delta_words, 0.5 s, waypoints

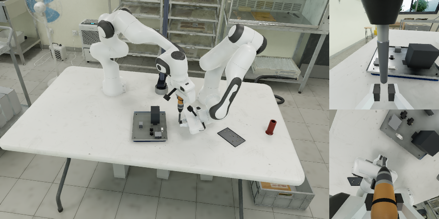R 121 809 1177, 13 99 10, -59 -1 81, 35. L 135 986 1181, -96 22 -15, -15 0 99, 13. Camera 1075, 2 60 80, 100 -4 0

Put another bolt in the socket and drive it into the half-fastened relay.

R left 72 down 6 away 1 tipnear 1 ccw 28 tipleft 1 close 35 L right 83 down 4 near 25 tipaway 8 ccw 2 tipright 15 open 3
